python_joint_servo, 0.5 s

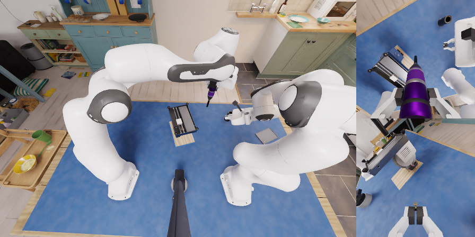R joints -34 -4 17 157 71 68 -121, 416 -318 176, 15 86 -49, 80 -39 -46, 3. L joints 31 20 28 82 -10 80 35, 451 -170 410, 0 0 -100, -42 -91 0, 37. Camera -89 3 901, 55 2 -83, 4 -100 0
right.servo_j([-0.599, -0.062, 0.293, 2.748, 1.231, 1.192, -2.108])
right.gripper.move(0.003)
left.servo_j([0.534, 0.357, 0.497, 1.434, -0.172, 1.395, 0.603])
left.gripper.move(0.037)

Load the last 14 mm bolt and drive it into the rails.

right.servo_j([-0.514, -0.014, 0.344, 2.734, 1.465, 1.330, -2.459])
right.gripper.move(0.006)
left.servo_j([0.534, 0.356, 0.497, 1.431, -0.172, 1.397, 0.602])
left.gripper.move(0.000)
